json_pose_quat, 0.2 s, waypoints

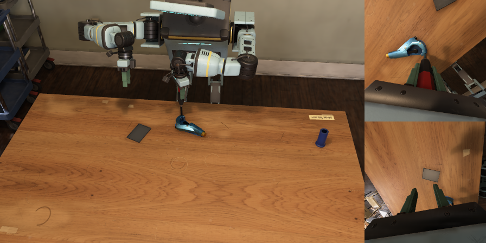R 466 -301 1032, 34 0 -94, -94 2 -34, 40. L 414 -48 932, 2 -1 -100, -86 -51 -1, 28. Base. Camera 1875 181 2157, -72 -11 -69, -13 99 -3
{"right": {"position": [0.466, -0.301, 1.032], "rotation": [0.125, -0.689, 0.703, -0.120], "gripper": 0.040}, "left": {"position": [0.414, -0.048, 0.932], "rotation": [0.001, -0.870, 0.493, -0.008], "gripper": 0.028}, "base": [0.000, 0.000, 0.000]}

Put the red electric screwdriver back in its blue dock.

{"left": {"position": [0.414, -0.048, 0.954], "rotation": [0.002, -0.870, 0.494, -0.006], "gripper": 0.000}}
